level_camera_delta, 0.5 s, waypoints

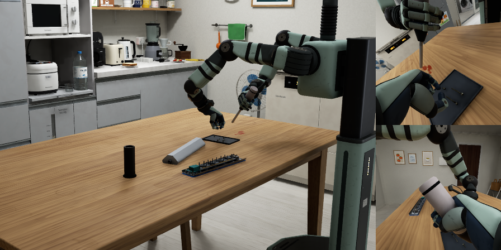R 282 403 2125, 16 56 -81, -90 -25 -35, 0, tips 12 41 100, 18 42 103, 4 30 97, -10 37 99. L 147 516 2134, 19 96 -23, -70 -3 -71, 2, tips 15 -29 90, 15 -50 91, 5 -37 62, -9 -34 55. Base. Camera 1326, 0 23 97, 100 -1 0

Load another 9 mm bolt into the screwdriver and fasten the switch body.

R542535527514475520500t510522487i498478484m500498499r501498500 L509509511500543501500t500500500i500500500m500500500r500500500 B500500500
